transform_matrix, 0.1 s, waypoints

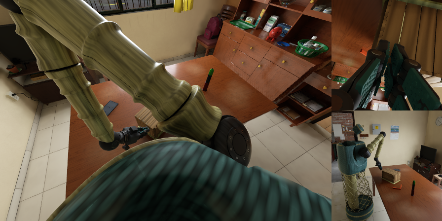R 398 -210 167, -6 -73 -67, 100 -9 0, 6. Base. Head -50 54. Camera 98 -56 818, 38 -45 -81, -76 -65 0
matrix: 0.064 0.996 -0.065 0.398 0.672 -0.091 -0.735 -0.210 -0.738 0.004 -0.675 0.167; gripper: 0.006
base: 0.000 0.000 0.000
head: -0.865 0.942

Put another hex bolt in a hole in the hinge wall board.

matrix: 0.062 0.995 -0.074 0.399 0.676 -0.096 -0.730 -0.221 -0.734 -0.005 -0.679 0.166
head: -0.853 0.940
